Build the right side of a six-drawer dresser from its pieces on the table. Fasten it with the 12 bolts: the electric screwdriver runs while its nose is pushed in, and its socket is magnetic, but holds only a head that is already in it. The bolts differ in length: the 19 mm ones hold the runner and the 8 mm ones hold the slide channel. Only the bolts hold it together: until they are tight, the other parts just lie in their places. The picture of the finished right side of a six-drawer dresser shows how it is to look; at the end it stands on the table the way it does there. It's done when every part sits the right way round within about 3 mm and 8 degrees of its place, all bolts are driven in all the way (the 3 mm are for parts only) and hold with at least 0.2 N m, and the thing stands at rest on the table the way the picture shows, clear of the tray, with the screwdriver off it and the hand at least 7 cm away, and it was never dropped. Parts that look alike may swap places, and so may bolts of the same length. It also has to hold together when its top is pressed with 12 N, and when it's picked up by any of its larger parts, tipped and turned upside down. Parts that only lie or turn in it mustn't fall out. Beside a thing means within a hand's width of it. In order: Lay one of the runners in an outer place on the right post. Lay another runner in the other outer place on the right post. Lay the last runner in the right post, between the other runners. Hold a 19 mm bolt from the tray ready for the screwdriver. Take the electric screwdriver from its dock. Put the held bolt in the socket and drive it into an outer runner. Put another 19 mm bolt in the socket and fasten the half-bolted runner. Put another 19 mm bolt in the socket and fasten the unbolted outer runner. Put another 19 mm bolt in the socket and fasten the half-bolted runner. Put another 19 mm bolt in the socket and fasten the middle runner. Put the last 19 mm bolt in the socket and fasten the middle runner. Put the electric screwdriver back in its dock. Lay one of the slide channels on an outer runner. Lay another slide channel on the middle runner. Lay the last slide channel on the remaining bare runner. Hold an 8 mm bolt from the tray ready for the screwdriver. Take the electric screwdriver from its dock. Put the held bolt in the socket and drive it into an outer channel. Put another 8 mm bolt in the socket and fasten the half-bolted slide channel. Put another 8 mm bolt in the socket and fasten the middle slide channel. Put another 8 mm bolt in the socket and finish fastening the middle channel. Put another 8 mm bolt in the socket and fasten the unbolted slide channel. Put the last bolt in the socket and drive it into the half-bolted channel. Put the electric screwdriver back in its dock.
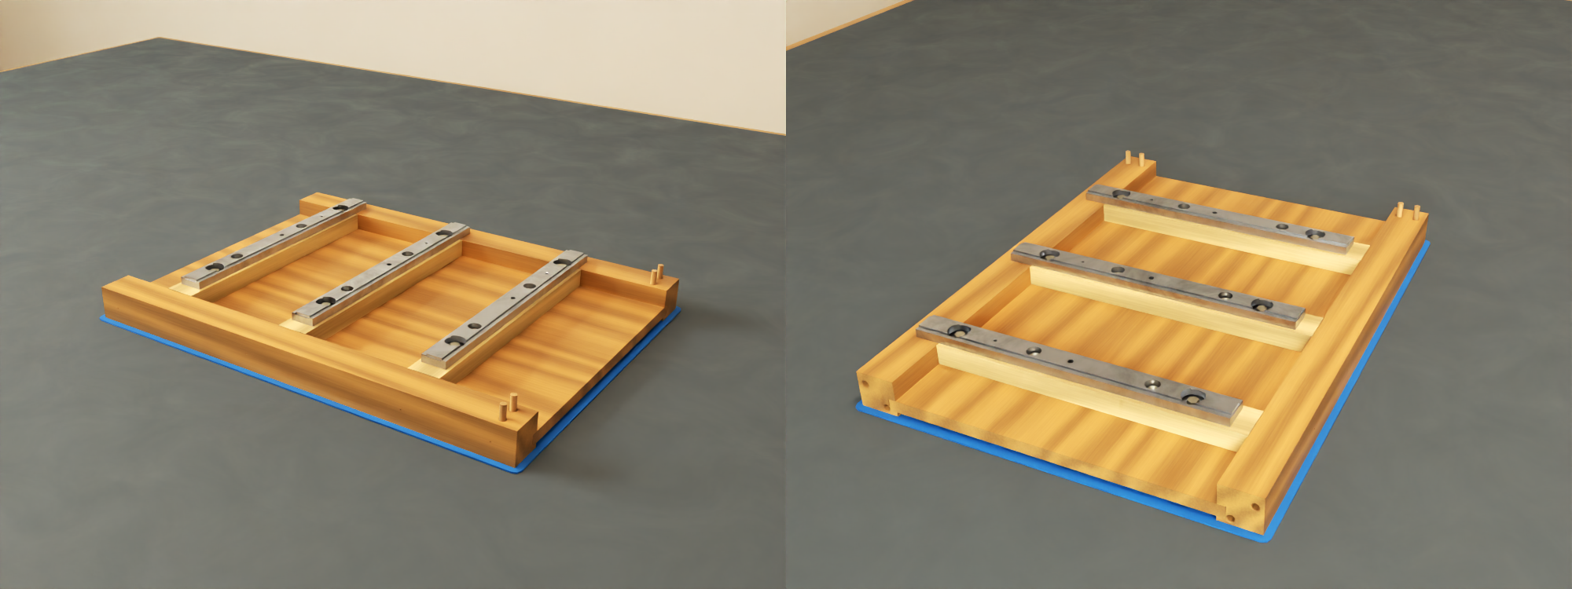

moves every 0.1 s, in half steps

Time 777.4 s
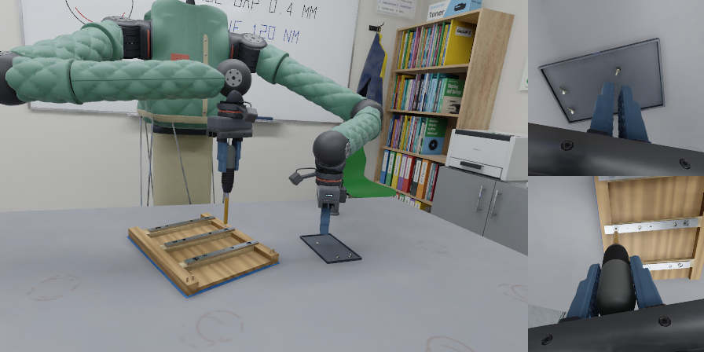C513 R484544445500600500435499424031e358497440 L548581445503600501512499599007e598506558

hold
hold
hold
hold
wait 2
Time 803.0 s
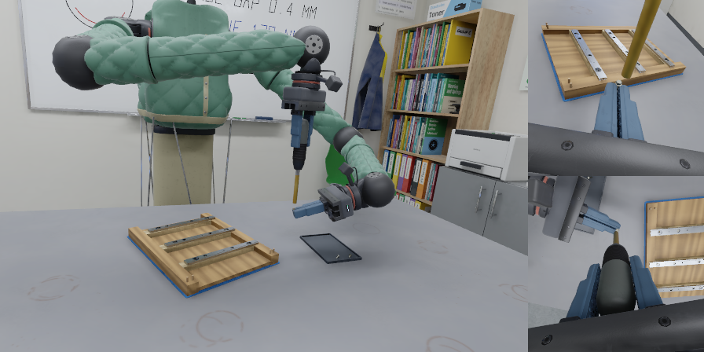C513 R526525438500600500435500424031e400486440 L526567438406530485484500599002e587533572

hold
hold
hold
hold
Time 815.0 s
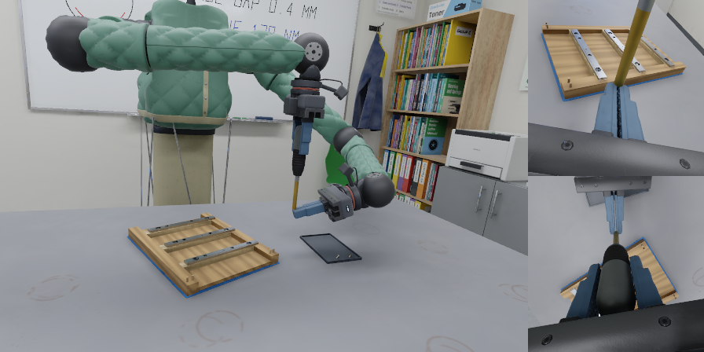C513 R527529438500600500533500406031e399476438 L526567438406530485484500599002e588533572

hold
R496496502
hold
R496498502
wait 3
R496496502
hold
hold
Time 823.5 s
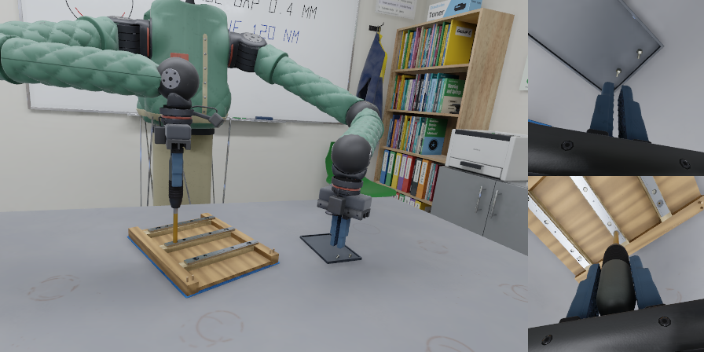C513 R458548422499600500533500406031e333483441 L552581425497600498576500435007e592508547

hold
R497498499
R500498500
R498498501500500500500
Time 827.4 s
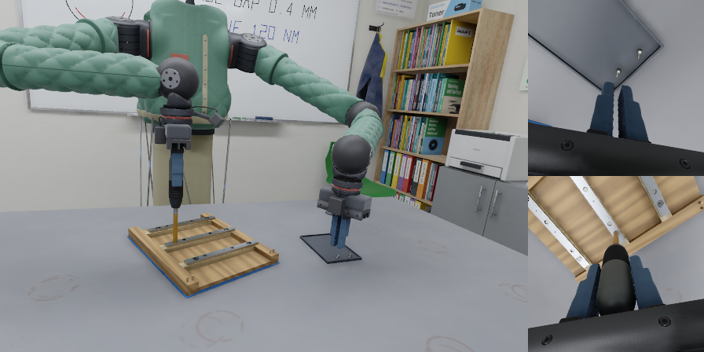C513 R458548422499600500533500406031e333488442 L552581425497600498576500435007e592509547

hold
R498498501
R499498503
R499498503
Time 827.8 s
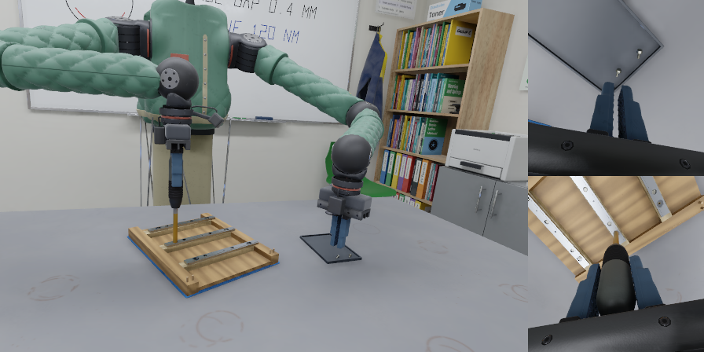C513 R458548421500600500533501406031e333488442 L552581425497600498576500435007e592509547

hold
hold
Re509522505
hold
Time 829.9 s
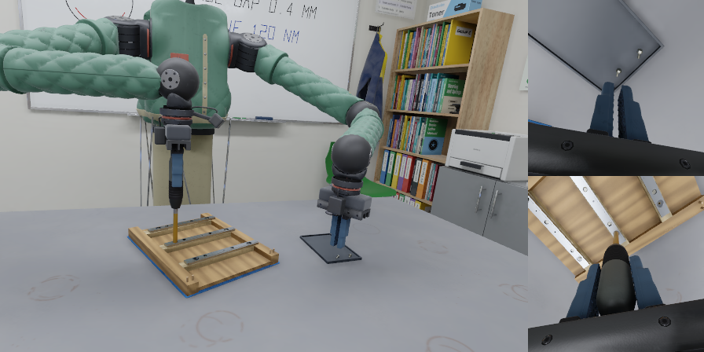C513 R458548421499600500533500406031e333490442 L552581425497600498576500435007e592508547

hold
hold
hold
hold
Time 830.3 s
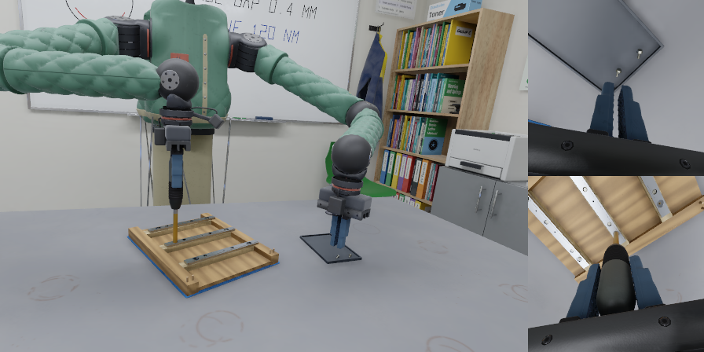C513 R458549421499600501533501406031e333490442 L552581425497600498576500435007e592508547

hold
R499504503
R499506503
hold
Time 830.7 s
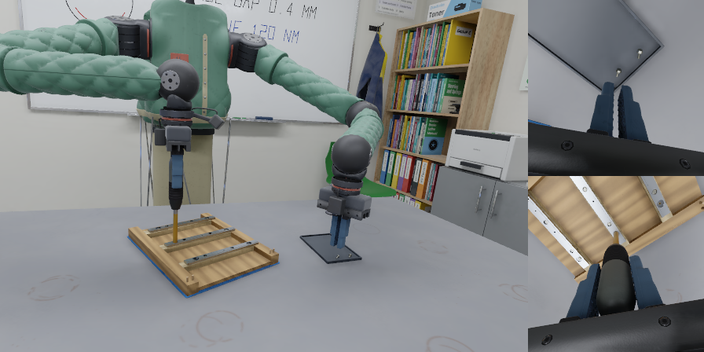C513 R458549421499600500533501406031e334490442 L552581425497600498576500435007e592508547

hold
R498506501
hold
R499506503
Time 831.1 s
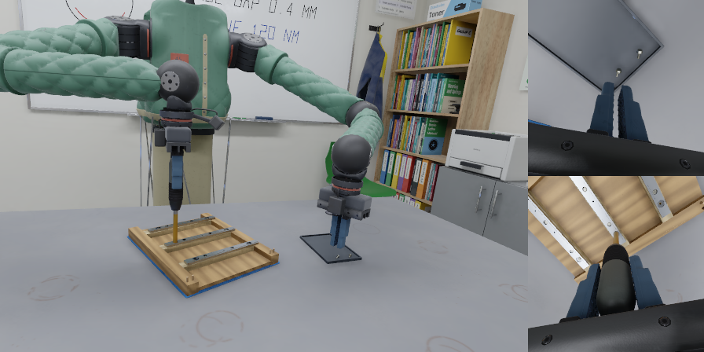C513 R458549421499600501533501406031e334491442 L552581425497600498576500435007e592508547

hold
hold
R498506501
hold
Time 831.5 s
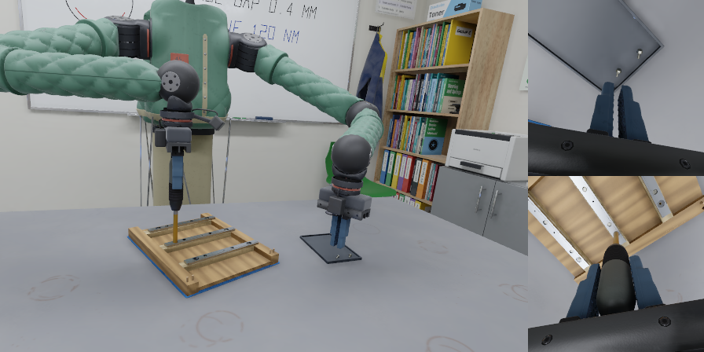C513 R458550421499600500533501406031e334491442 L552581425497600498576500435007e592508547

hold
R497506504
hold
hold
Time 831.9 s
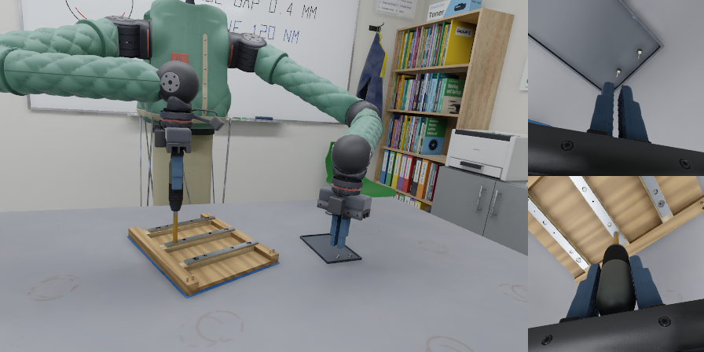C513 R458550421499600500533500406031e334491442 L552581425497600498576500435007e592508547

R498506501
hold
R499506503
hold
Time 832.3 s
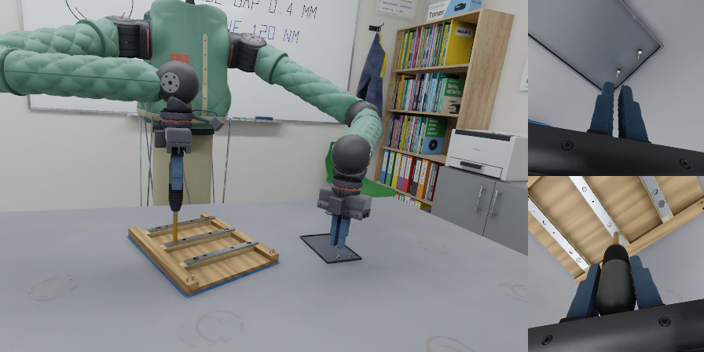C513 R458550421499600500534501406031e334491442 L552581425497600498576500435007e592508547

hold
hold
R498508501
hold
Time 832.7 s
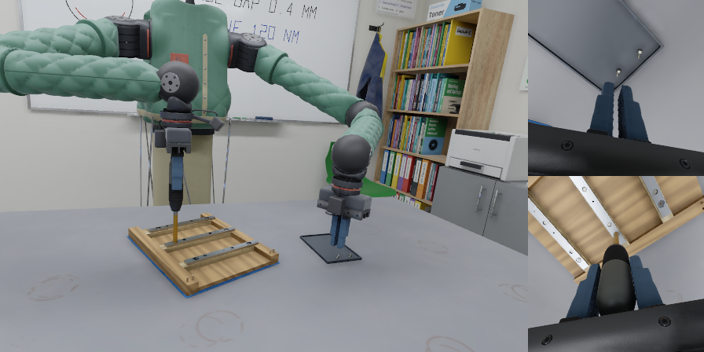C513 R458550421499600500533501406031e334491442 L552581425497600498576500435007e592508547

hold
hold
hold
hold
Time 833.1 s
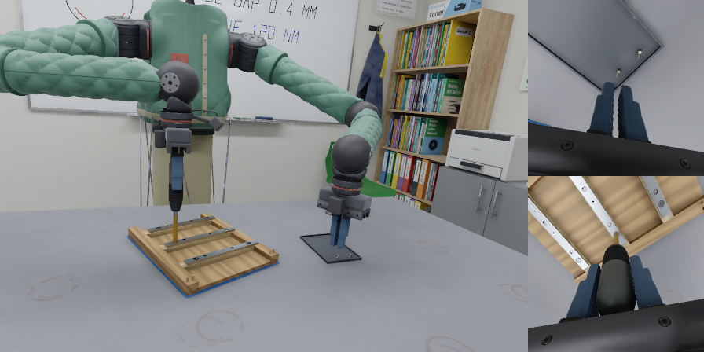C513 R458550421499600501533501406031e334491442 L552581425497600498576500435007e592508547

hold
hold
hold
hold
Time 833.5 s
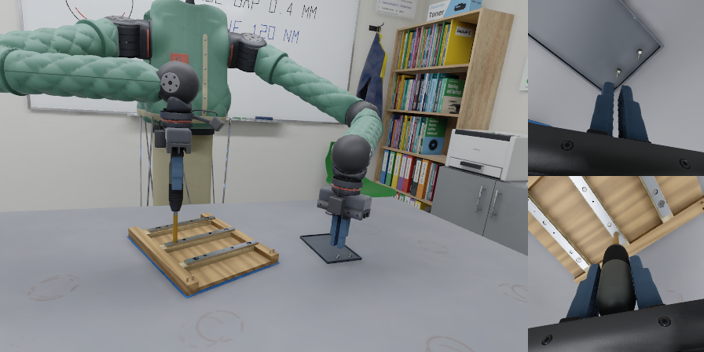C513 R458550421499600501533501406031e334491442 L552581425497600498576500435007e592508547

hold
hold
hold
hold
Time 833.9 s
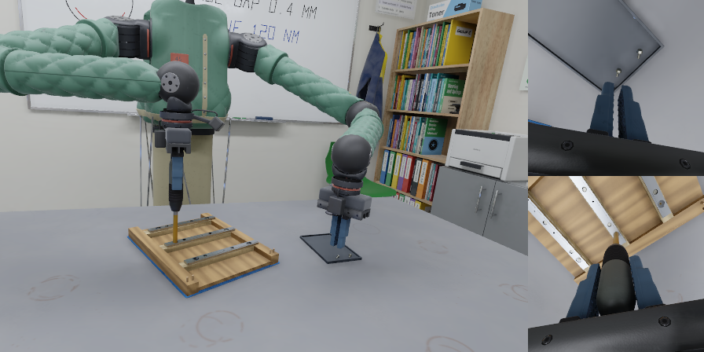C513 R458550421499600501533501406031e334491442 L552581425497600498576500435007e592508547

hold
hold
R499506503
L499500503502494499505
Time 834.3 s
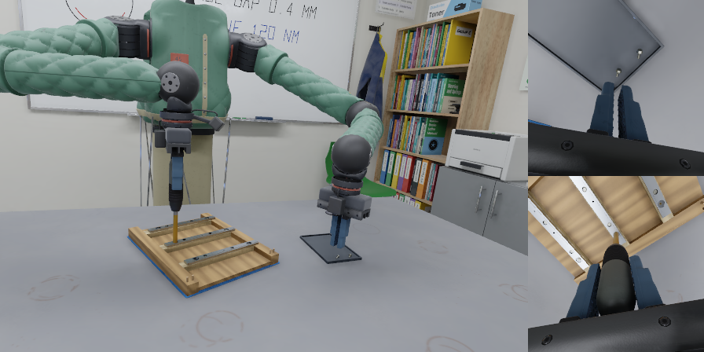C513 R458550421499600500533501406031e334491442 L552581425497600498576500435007e592508547

L505506511504474498500
L509516518504456498500
L512524521504452498500
L509526518504462498500
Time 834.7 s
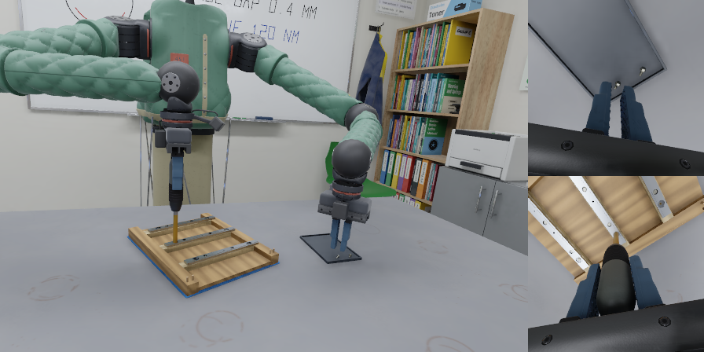C513 R458550421499600500533501406031e334491442 L554584428499600500590501456012e591511549

L502526510502478499500
L497518504
L498508501499500498503
hold
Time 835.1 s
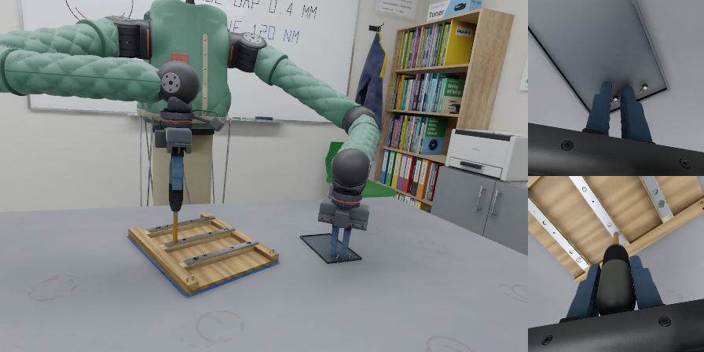C513 R458550421499600500533501406031e334491442 L555589429499600501594501465014e590513550

L498496501500500500497
hold
hold
hold
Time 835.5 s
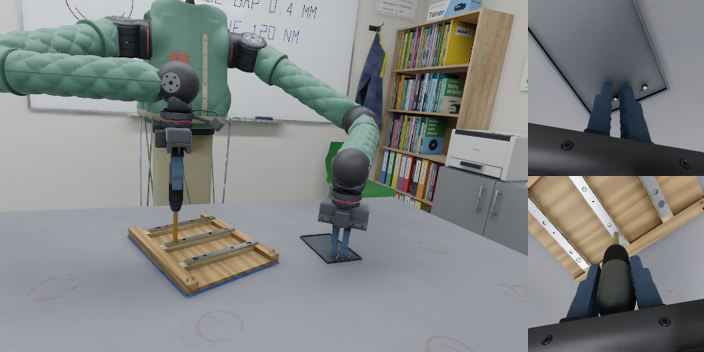C513 R458550421499600500533501406031e334491442 L555589429499600501594501465011e590513550

hold
hold
hold
hold
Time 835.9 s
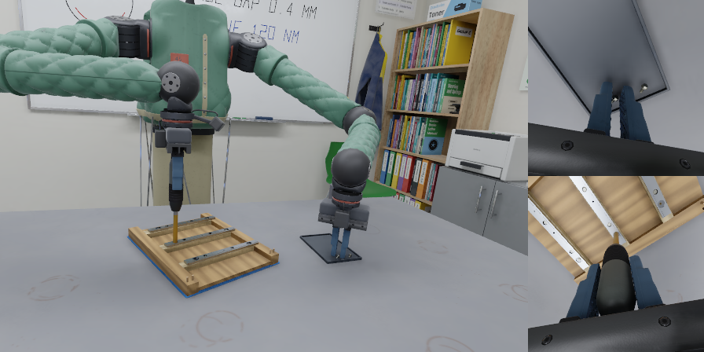C513 R458550421499600500533501406031e334491442 L555589429499600501594501465011e590513550

hold
hold
hold
hold
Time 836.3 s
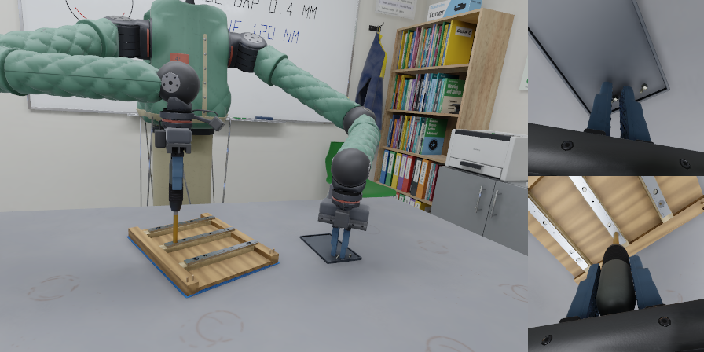C513 R458550421499600500533501406031e334491442 L555589429499600501594501465011e590513550

L498498501500500500503
hold
L500496500
L500496500500500500493
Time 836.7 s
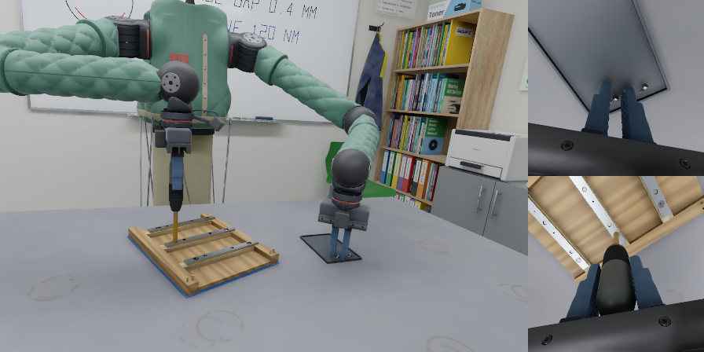C513 R458550421499600500533501406031e334491442 L555589429499600501594501465014e590513550

hold
hold
hold
hold
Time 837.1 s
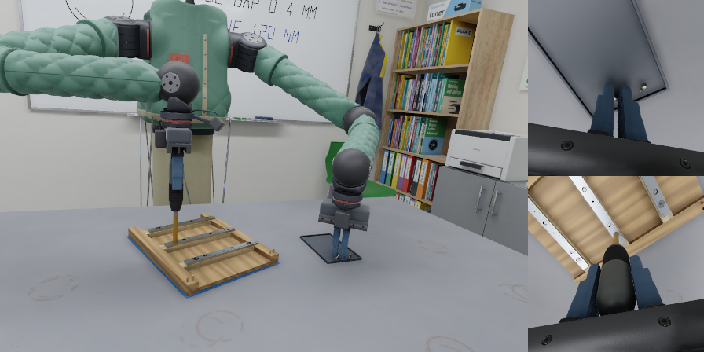C513 R458550421499600500533501406031e334491442 L555589429499600501594501465007e590513550

L498496501499500498497
hold
hold
L499498503500500500506
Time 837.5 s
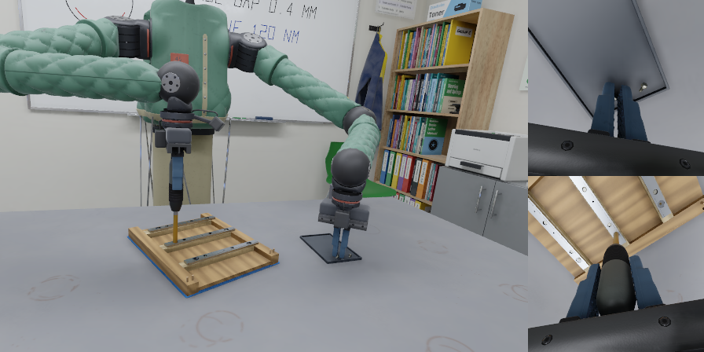C513 R458550421499600500533501406031e334491442 L555589429500600501594500465006e590513550

hold
hold
hold
hold
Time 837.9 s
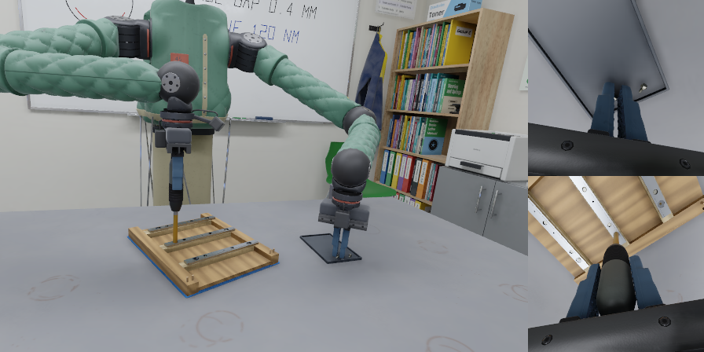C513 R458550421499600500533501406031e334491442 L555589429500600501594500465006e590513550

hold
hold
hold
hold
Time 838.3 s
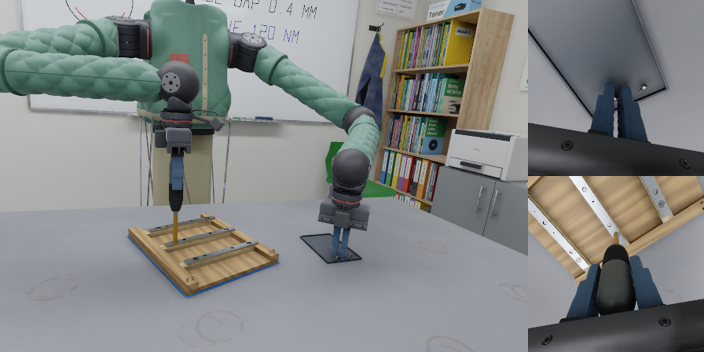C513 R458550421499600500533501406031e334491442 L555589429500600501594500465006e590513550

L498496501
L495488504
L494482510
L492486520
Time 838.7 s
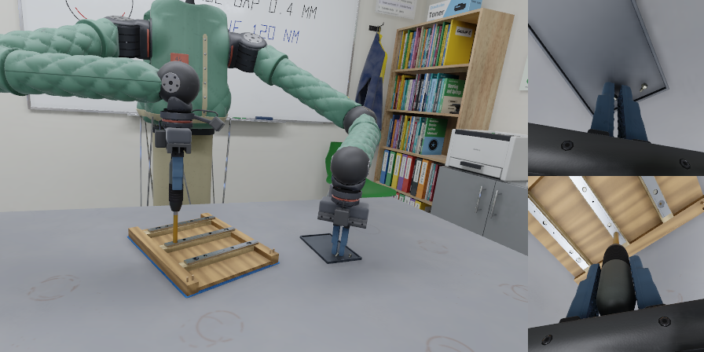C513 R458550421499600500533501406031e334491442 L554587430500600501594500465006e591513551

L490498525e504500503
L493506519
L495508509
hold
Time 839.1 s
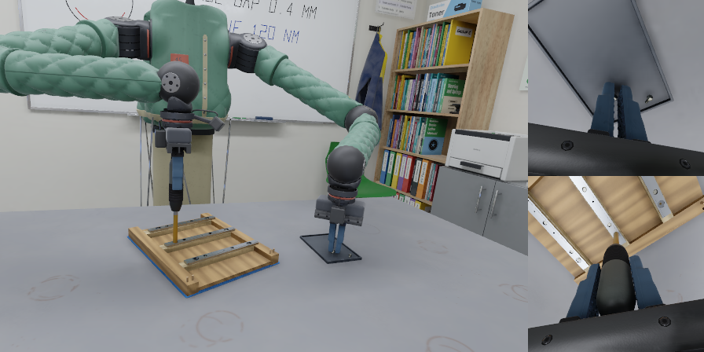C513 R458550421499600500533501406031e334491442 L553588434500600501594500465006e593513553

R496508502
hold
L498498501
R499506503
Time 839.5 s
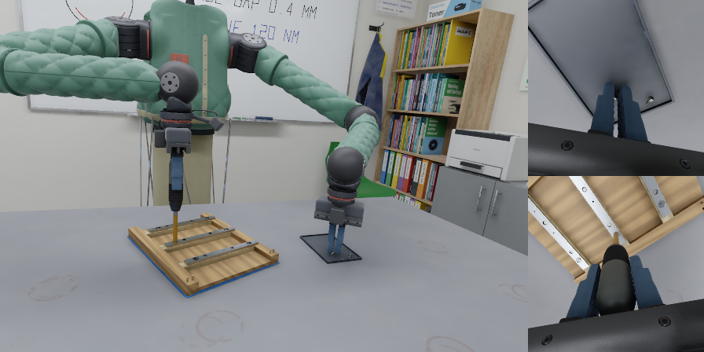C513 R458550421499600500533500406031e334491442 L553589434500600501594500465006e592513553

L498498501500500500514
R498508501 L498496501500500500504
L498496501500500500503
L496482495498510501500
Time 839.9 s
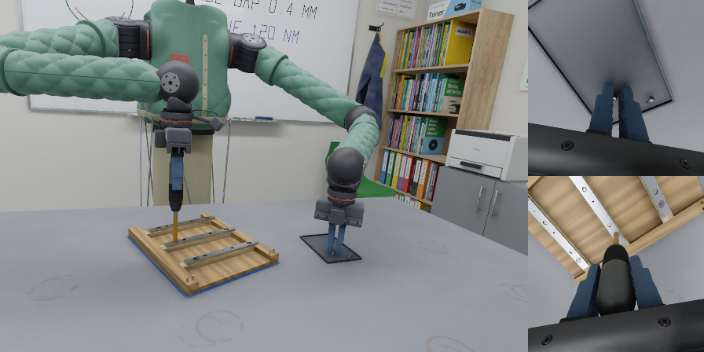C513 R458550421499600501533501406031e334491442 L553589434500600501594501465009e592513553

L492464488498522501500
L488456484496530502500
L484462481495532503500
L490474487496524502500
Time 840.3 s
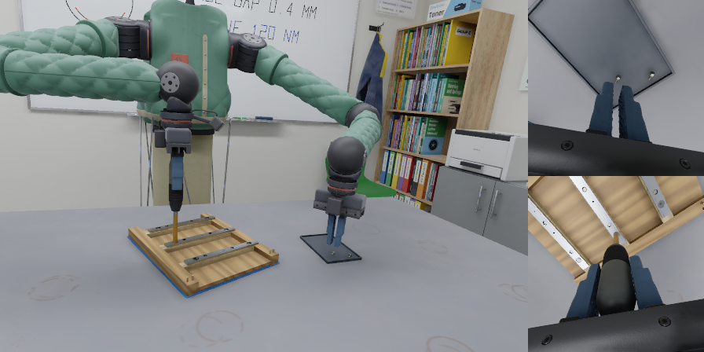C513 R458550421499600501533501406031e334491442 L551582430498600498585501447009e593510551

hold
hold
L498496501500500500500
R499506503
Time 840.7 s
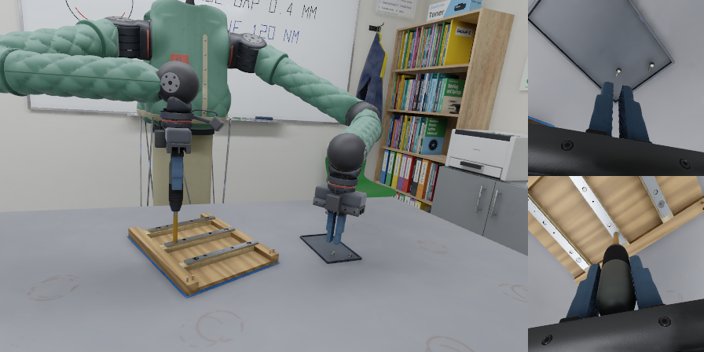C513 R458550421499600501533501406031e334491442 L551580430497600498582501443009e593509550

hold
hold
hold
hold
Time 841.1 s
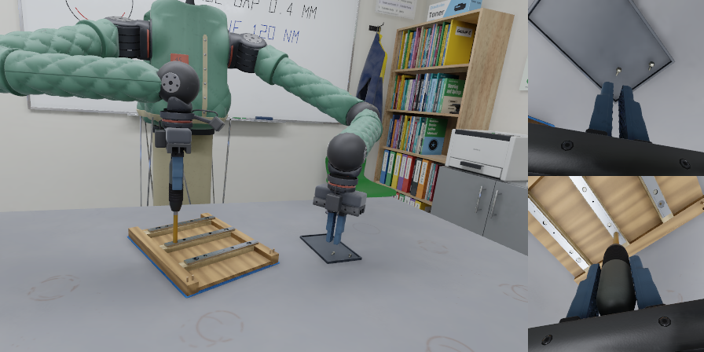C513 R458550421499600500533501406031e334491442 L550580429497600498582501443009e593509550

hold
L498498501
hold
hold
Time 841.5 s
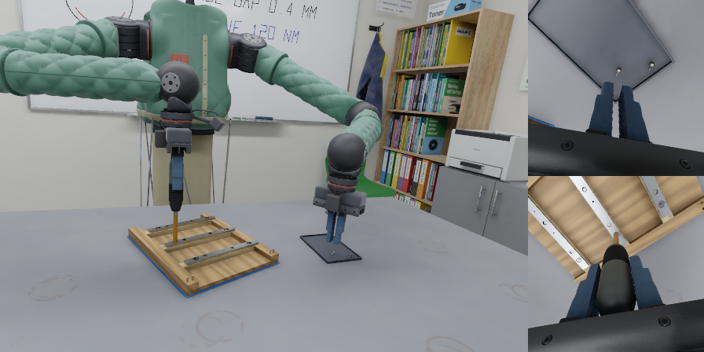C513 R458550421499600500533501406031e334491442 L550580429497600498582501443009e593509550

hold
hold
hold
hold
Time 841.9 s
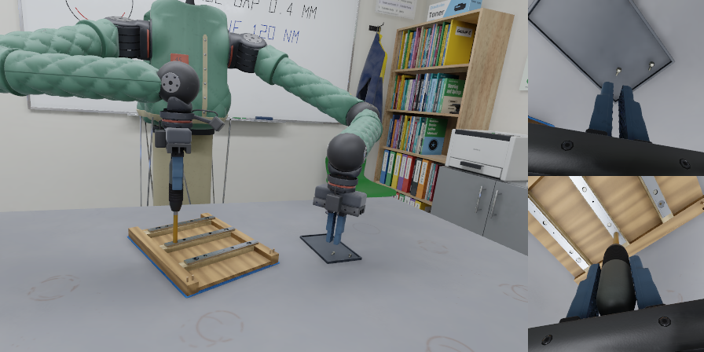C513 R458550421499600500533501406031e334491442 L550580429497600498582501443009e593509550

hold
hold
hold
hold
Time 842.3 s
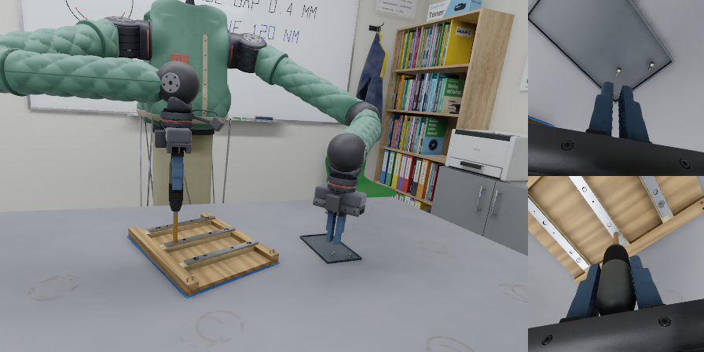C513 R458550421499600500533501406031e334491442 L550580429497600498582501443009e593509550

hold
hold
hold
hold
